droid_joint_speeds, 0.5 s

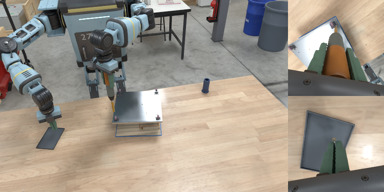R joints 100 40 -120 82 -89 56 -148, 507 -294 50, 0 0 -100, -20 98 0, 2. L joints 116 4 -96 54 -79 92 -3, 582 32 339, 1 0 -100, -80 -60 -1, 34. Torso joints 486. Base. Camera 1445 56 927, -77 12 -62, 18 98 -4

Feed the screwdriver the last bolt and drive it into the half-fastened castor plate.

[0.00, 0.00, 0.05, 0.00, 0.11, 0.04, 0.09, 1.00, 0.02, 0.07, 0.03, 0.15, 0.01, -0.04, 0.09, 0.99, 0.000, 0.000, 0.000, 0.000]
